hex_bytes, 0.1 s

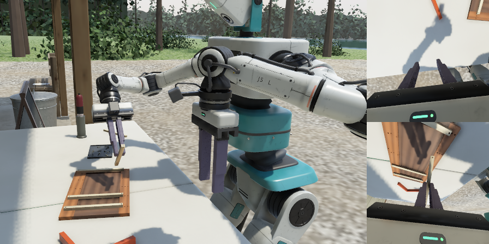R -194 375 1013, 25 75 -62, 93 0 38, 10. L 67 319 690, 0 100 -1, -37 0 93, 56. Base. Camera 1257, 1 26 97, 100 -2 0

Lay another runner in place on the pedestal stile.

8387DE7F07D789A6CBFFF800800800800800800907800800800
